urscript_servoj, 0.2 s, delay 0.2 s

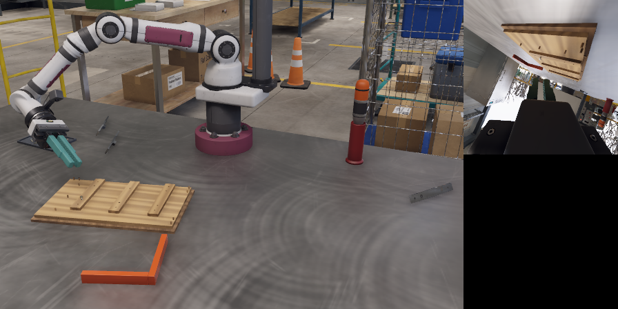R joints 48 72 61 18 112 -15, 428 -178 851, 32 86 -40, -93 21 -30, 10. Camera 1176 582 1318, -82 -39 -41, -42 91 -1
servoj([0.8343, 1.2481, 1.0652, 0.3104, 1.9602, -0.2628])
rq_move(223)

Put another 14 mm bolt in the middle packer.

servoj([0.9430, 1.0956, 1.1351, 0.1202, 1.8385, -0.8404])
